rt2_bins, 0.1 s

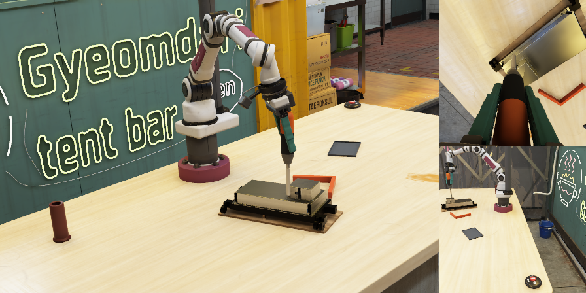R 482 -112 225, 10 21 -97, -89 46 1, 35. Camera 1545 -1274 748, -72 63 -31, 67 74 -7

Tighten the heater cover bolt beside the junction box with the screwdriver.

0 137 131 127 128 128 128 176
